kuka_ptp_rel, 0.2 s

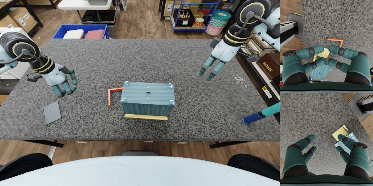R joints 82 64 -68 107 -89 105 88, 451 -295 1100, 0 -1 -100, -70 71 -1, 56, tips 18 -36 131, 19 36 131, -19 36 131, -19 -36 131. L joints 84 81 -83 120 -85 83 53, 405 300 1033, 4 -16 -99, 97 25 0, 8, tips 19 12 109, 19 -12 109, -19 -12 109, -19 12 109. Torso joints 764. Base. Head 0 58. Camera 122 1 1449, 53 0 -85, 0 -100 0

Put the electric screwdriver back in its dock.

R: PTP_REL {A1 0.02, A2 -0.06, A3 -0.02, A4 -0.04, A5 -0.01, A6 0.01, A7 0.01}
L: PTP_REL {A1 -0.01, A2 -0.01, A3 -0.01, A4 -0.06, A5 0.01, A6 -0.01, A7 -0.05}
